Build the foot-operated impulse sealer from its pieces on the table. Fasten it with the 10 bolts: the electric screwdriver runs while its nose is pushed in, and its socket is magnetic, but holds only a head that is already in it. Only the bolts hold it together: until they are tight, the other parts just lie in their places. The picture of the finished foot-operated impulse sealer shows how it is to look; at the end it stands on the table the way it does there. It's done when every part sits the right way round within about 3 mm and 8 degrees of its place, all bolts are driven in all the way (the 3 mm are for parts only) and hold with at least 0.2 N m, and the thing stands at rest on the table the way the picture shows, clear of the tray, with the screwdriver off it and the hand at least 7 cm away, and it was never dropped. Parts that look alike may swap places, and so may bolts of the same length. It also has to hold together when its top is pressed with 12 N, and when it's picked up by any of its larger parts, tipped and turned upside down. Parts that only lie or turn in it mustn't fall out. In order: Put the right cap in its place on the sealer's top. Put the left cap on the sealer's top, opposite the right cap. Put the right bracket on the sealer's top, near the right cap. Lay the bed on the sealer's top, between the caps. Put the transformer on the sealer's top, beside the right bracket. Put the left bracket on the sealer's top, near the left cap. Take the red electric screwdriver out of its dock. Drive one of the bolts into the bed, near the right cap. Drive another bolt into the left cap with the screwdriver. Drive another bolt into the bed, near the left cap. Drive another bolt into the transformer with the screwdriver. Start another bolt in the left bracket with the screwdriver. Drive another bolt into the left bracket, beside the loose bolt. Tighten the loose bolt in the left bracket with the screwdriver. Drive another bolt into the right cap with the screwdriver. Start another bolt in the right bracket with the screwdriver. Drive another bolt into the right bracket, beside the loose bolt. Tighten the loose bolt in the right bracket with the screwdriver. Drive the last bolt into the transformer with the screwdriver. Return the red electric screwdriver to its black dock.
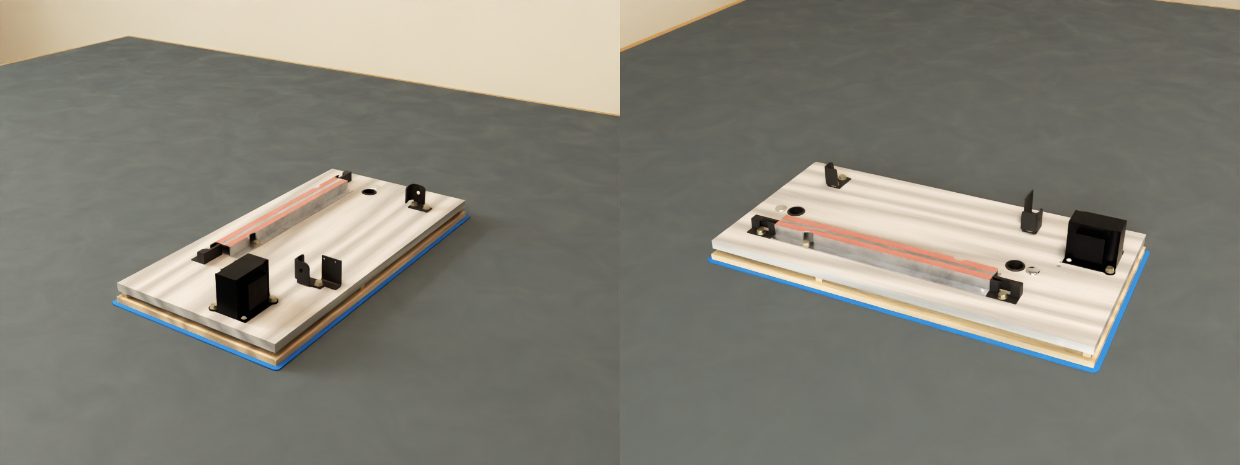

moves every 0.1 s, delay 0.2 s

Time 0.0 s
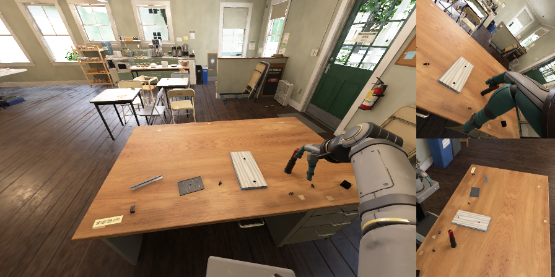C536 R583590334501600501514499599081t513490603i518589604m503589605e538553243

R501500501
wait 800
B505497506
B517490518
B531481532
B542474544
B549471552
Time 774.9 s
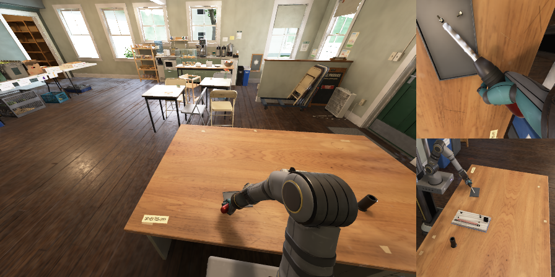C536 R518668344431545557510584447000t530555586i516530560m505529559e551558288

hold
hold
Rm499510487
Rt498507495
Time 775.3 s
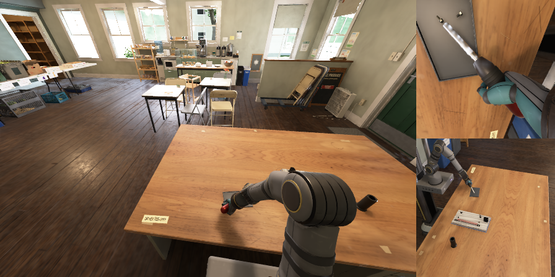C536 R518668344431545557510584446000t530555586i517530560m505529559e551558288

hold
hold
hold
Rt499506496
hold
hold
hold
hold
hold
Rm500511487
hold
hold
hold
Rt498506497
Ri501507484
hold
hold
hold
Rm501511487
Rt497506496
hold
hold
hold
hold
Rm499510487
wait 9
Rt498505497
hold
hold
hold
R501500500
R502503501
R503506502
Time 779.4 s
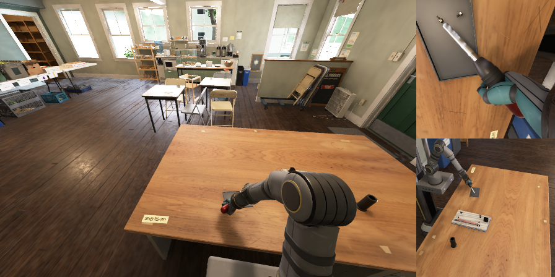C536 R518668344431545557511583446000t530555586i516530560m504529559e551558288

R503508503m501511487
R503507503500500499500i501507485
R503506503
R504503502
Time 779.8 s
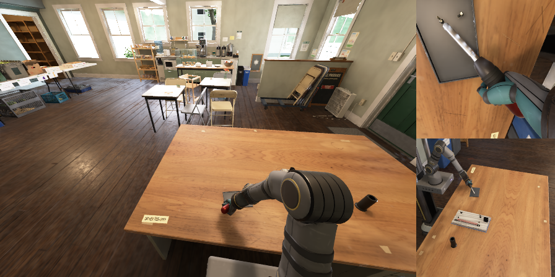C536 R518670345431545557511583446000t530555586i516530560m505529559e551559290

R504501503
R504500502
Rm499511487
hold
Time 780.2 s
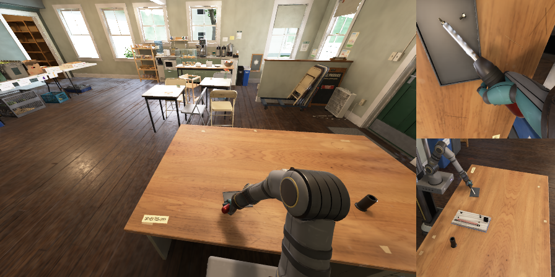C536 R519671346432546557511584446000t530555586i516530560m505529559e552560291

Rt499505497
hold
hold
hold
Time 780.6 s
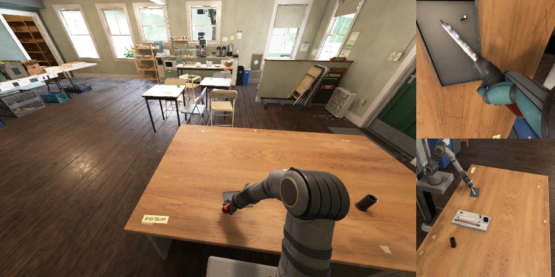C536 R520671346432546557511584446000t531555586i516530560m504529559e552560291

hold
hold
hold
hold
Rt498505497
hold
Rm501511487
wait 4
Ri502507485
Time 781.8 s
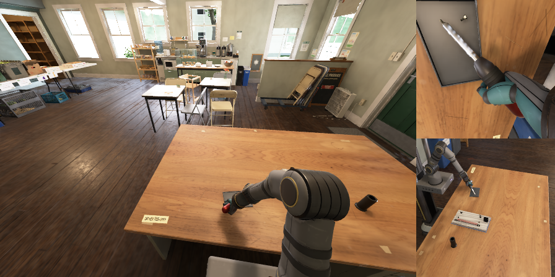C536 R519671346432546557511584446000t530555586i516530560m505529559e552560291

hold
Rm499511487
hold
R502500501
R503500503
R504501505
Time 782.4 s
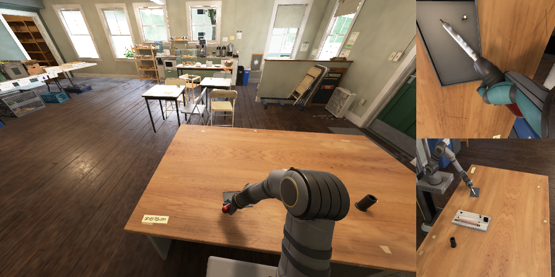C536 R520671346432546557511584446000t531555586i517530560m504529559e552560291

R506500508i501507485
R508500510
R510499513
R511499513
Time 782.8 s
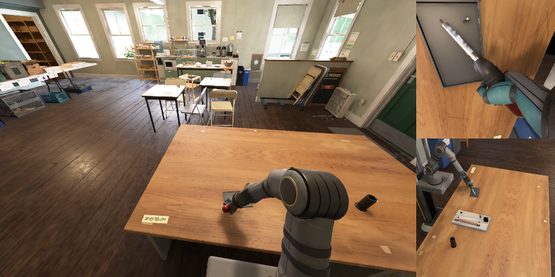C536 R521671348432546557511584446000t531555586i517530560m504529559e552561292

R510500512
R510500507500497500500
R511501498500491500500
R512501490501485500500t498506496
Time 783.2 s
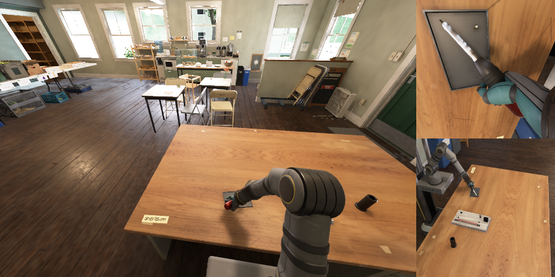C536 R523671351432546557511584446000t531555586i517530560m504529559e553562293

R513501486501483500500
R512500485500484500500m501510487
R512500486500485500500
R511499488499486500500
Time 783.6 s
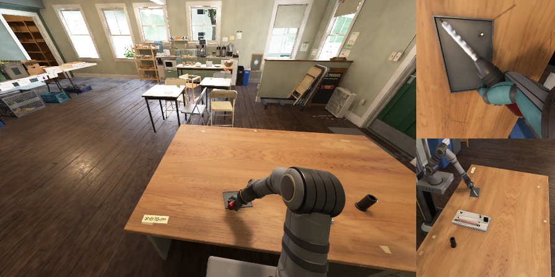C536 R527672349425545548518584449000t530555585i517530560m504529559e555562294

R512499489499486500500
R510499491499488500500
R509500493500490500500
R507500495500493500500m500510487
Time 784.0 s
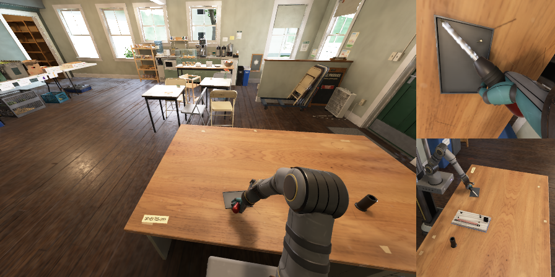C536 R530672345419546536526584452000t530555585i517530560m505529559e556563294

hold
hold
R501499500m499510487
R501499500499499500500
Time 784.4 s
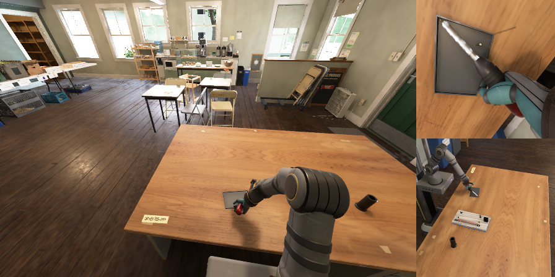C536 R531672343416545530529584454000t530555585i517530560m505529559e557563294

hold
hold
hold
hold
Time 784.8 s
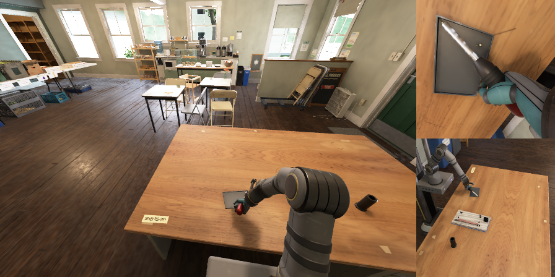C536 R531672343416546529530584454000t530555585i517530560m504529559e556563294

hold
hold
hold
Rm500510487
hold
Rt497506497
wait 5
Rm501510487
hold
Rt498507496
hold
Rm500510487
hold
Rt499507495
R501500501
R501500502
hold
R501500502m499510487
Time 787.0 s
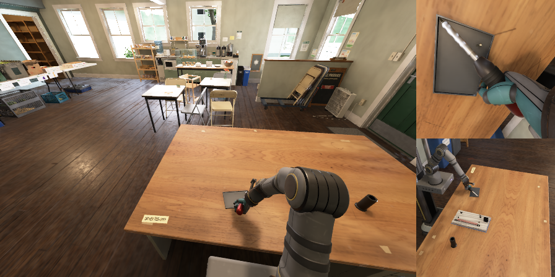C536 R531672343416546529530584454000t531555586i517530560m505529559e556563294

R501500502
R502500502
hold
hold
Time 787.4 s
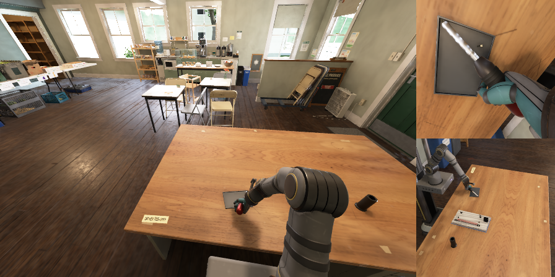C536 R532672343416546529530584454000t531555586i517530560m504529559e557563294

hold
hold
hold
hold
Rm500510487
Rt498506496
hold
hold
Rm501510487
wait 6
Rm500510486
hold
hold
hold
hold
Rm499510487
hold
hold
hold
Rt497506497
hold
hold
hold
Rm500510487
hold
hold
Rt498507496m501510487
R500495500
R499489498
R502479499500502502500t499507495
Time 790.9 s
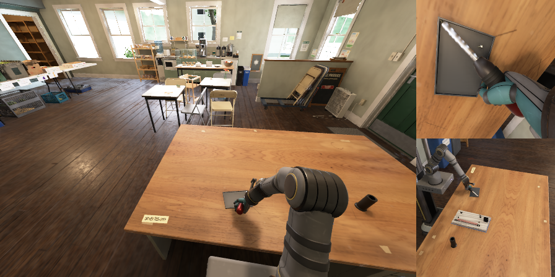C536 R532672344416546529530584454000t530555586i516530560m505529559e557563294

R509471501500505504500
R522466507499511509500
R537466515499518514500
R549467522499523518500
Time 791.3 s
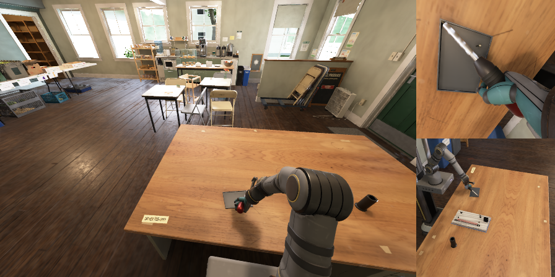C536 R533666344416544532527584453000t531555586i517530560m505529559e556560290

R556469526499526520500
R559469527499528521500m499510487
R559469528499529522500t498506496
R560470528499529522500
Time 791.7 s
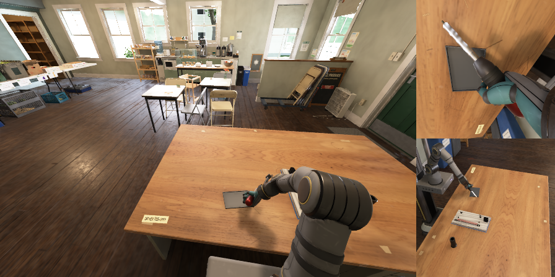C536 R546656350419530550501586449000t531555586i517530560m505529559e563561289

R559471529499529522500
R560472529499529522500
R561473529499530522500
R561474530499530523500
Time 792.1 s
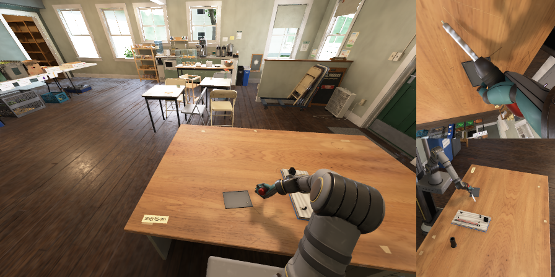C536 R564647360432514572467581453000t531555585i517530560m504529559e571565289

R560474530499530523500
R560475530499530523500
R560476530499531523500
R560478531499531523500
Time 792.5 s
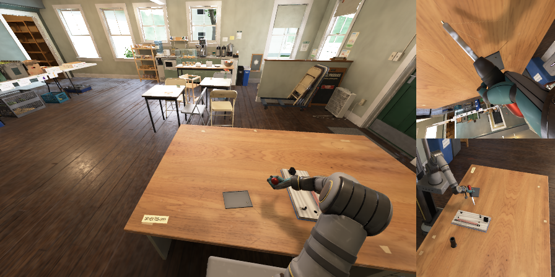C536 R582639369455502589436569466000t531555585i517530560m504529559e578570290

R560479532499532523500
R560481533499532523500m500510487
R560482532499532523500
R560485532499532524500
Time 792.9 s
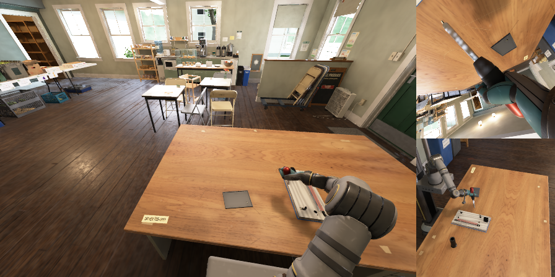C536 R601632379485496599415551489000t531555585i517530560m504529559e583574290

R560489533498532524500
R558496533498531523500
R554503532498529522500
R546511527499525518500t498505497
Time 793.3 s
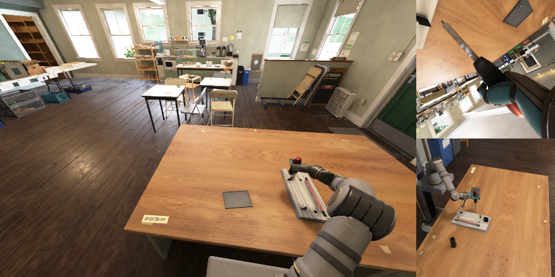C536 R620628389518498598406529518000t531555585i517530560m504529559e587580291

R535518521499519514500
R522522514499513509500
R511522508
R504518504m501510487
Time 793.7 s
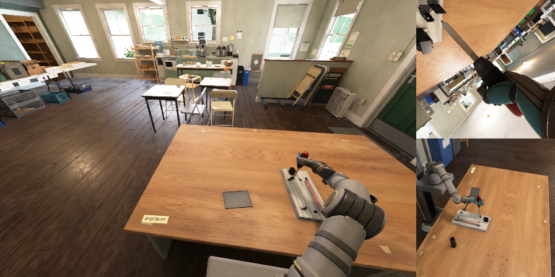C536 R635631396541504591409512540000t531555585i517530560m504529559e590588294

R501514501
hold
hold
hold
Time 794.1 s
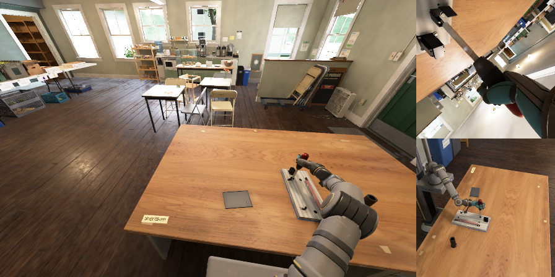C536 R637637398545506589411510544000t531555585i517530560m505529559e591591295

R499500500500500501500m500510487
hold
hold
hold
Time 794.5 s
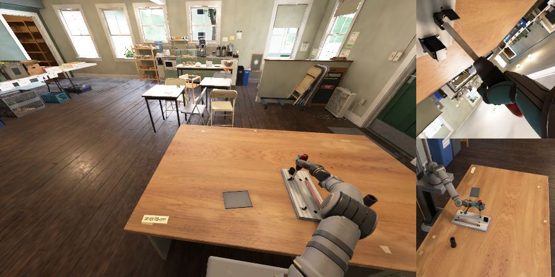C536 R637638398545506589411510544000t531555585i517530560m505529559e591591295

Rm499510487
hold
R500499500499500500500
hold
hold
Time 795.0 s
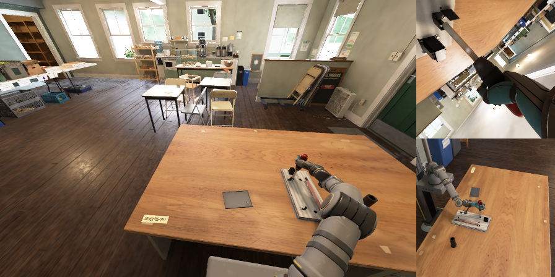C536 R636638398545506589411509544000t531555585i517530560m504529559e591591295

hold
Rt497506497
hold
Rm500510487
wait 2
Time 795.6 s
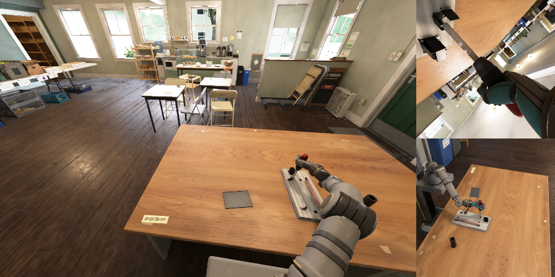C536 R637638398545506589411510544000t530555586i516530560m504529559e591591295

hold
Rt498506496
Rm501510487
hold
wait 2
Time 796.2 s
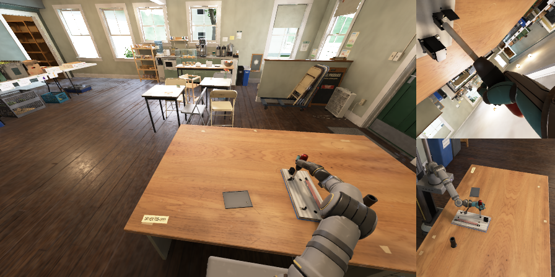C536 R637638398545506589411510544000t530555586i516530560m505529559e591591295

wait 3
Rm500510487
hold
hold
Rt499506496
hold
Rm499510487
hold
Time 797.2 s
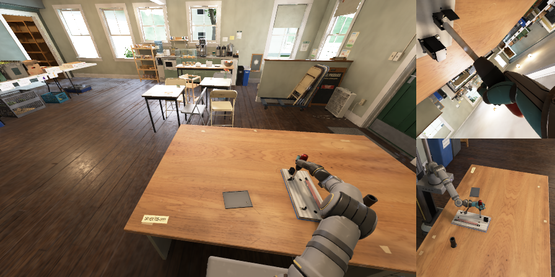C536 R637638398545506589411510544000t531555585i517530560m505529559e591591295

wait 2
R500501501
R501503501
R501505502
R501505501
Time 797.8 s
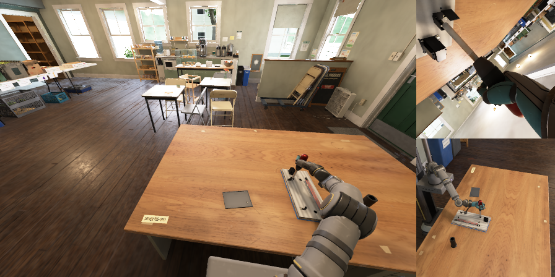C536 R637638398545506589411510544000t531555585i517530560m504529559e591592296

R501504501m500510487
R500503500
R500502500
hold
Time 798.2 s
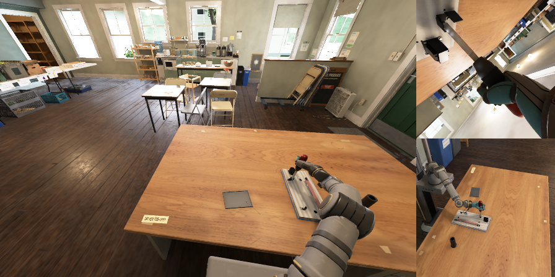C536 R637640398545506589411510544000t531555585i517530560m504529559e592593296

R500501500
Rm501510487
Rt498505497
R500500500
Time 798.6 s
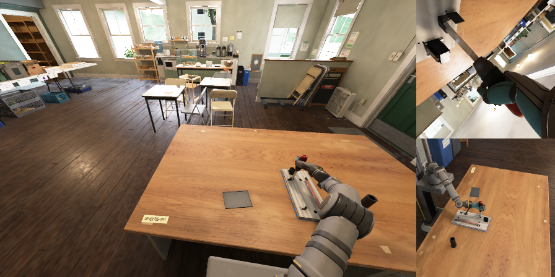C536 R637641398545506589411510544000t531555585i517530560m504529559e592594296

hold
R499500500
R499500500
hold
R500500499m500510487
hold
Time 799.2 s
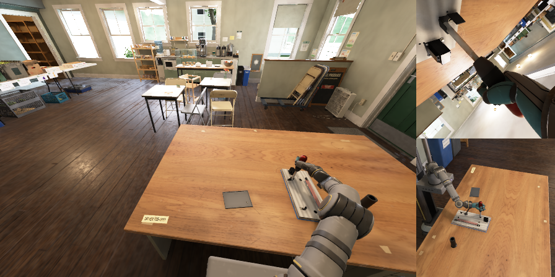C536 R637641398545506589411510544000t531555585i517530560m505529559e592594296

R500501498
Rm499510487
hold
R500500500
